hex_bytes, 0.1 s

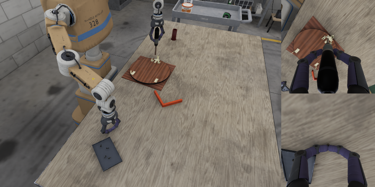R -147 826 532, 1 100 0, 75 -1 66, 0, tips 0 -7 129, 0 6 130. L 117 630 1154, 3 100 -3, 92 -1 40, 24, tips 0 20 146, 0 -21 146. Base. Camera 824, 1 71 70, 100 -1 0

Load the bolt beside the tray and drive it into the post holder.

8088097E8800800800FF28008008008008008007F37D47DA8037FF855EDC800800800800800800800800800
